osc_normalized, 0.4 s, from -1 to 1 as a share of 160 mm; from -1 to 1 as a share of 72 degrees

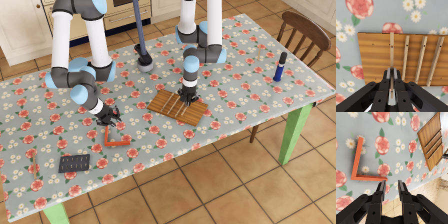R 490 -355 901, 2 48 -88, 2 88 48, 28. L 473 66 837, -3 -2 -100, -77 -64 3, 5. Camera 1603 -565 2151, -62 28 -73, 42 91 -1

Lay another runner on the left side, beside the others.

[0.024, -0.571, -0.044, -0.100, 0.003, -0.015, 0.35, 0.008, 0.027, -0.171, 0.007, -0.011, -0.014, 1.00]
